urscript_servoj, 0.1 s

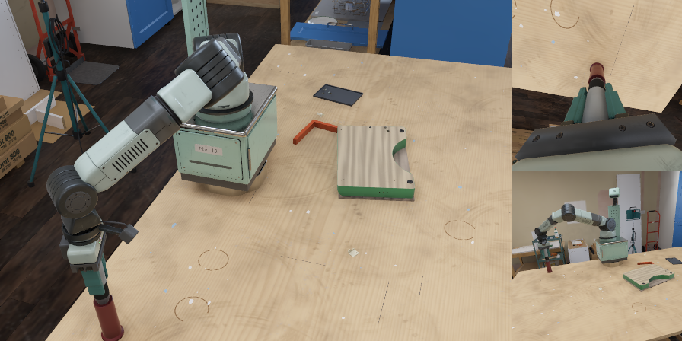R joints 63 66 -56 81 58 64 28, -40 -601 919, 0 0 -100, 38 -92 0, 32. Camera 557 -1236 1749, -30 76 -58, 94 34 -5
servoj([1.1011, 1.1561, -0.9802, 1.4212, 1.0119, 1.1146, 0.4857])
rq_move(169)

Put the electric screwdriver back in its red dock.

servoj([1.0995, 1.1544, -0.9802, 1.4263, 1.0123, 1.1126, 0.4833])
rq_move(114)
